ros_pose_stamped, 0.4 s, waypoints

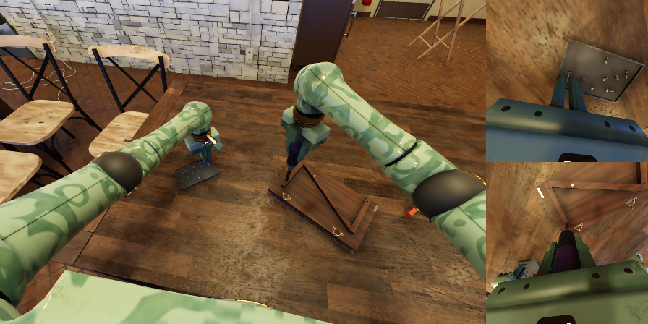R 514 -73 963, 0 0 -100, -71 -71 0, 33. L 580 227 792, 0 0 -100, -68 74 0, 9. Base. Camera 130 12 1396, 60 10 -79, 16 -99 0
right_pose: {position: {x: 0.5137, y: -0.0731, z: 0.9628}, orientation: {x: -0.924, y: 0.383, z: 0.001, w: 0.001}}
right_gripper: {position: 0.0328}
left_pose: {position: {x: 0.5797, y: 0.2270, z: 0.7921}, orientation: {x: 0.362, y: -0.932, z: 0.000, w: 0.002}}
left_gripper: {position: 0.0092}
base: {forward: 0.0000, left: 0.0000, turn_left: 0.000}

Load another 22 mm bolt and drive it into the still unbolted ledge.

right_pose: {position: {x: 0.5146, y: -0.0729, z: 0.9552}, orientation: {x: -0.924, y: 0.383, z: 0.001, w: 0.001}}
right_gripper: {position: 0.0234}
left_pose: {position: {x: 0.5795, y: 0.2269, z: 0.7922}, orientation: {x: 0.362, y: -0.932, z: -0.001, w: 0.002}}
left_gripper: {position: 0.0096}
base: {forward: 0.0000, left: 0.0001, turn_left: 0.000}
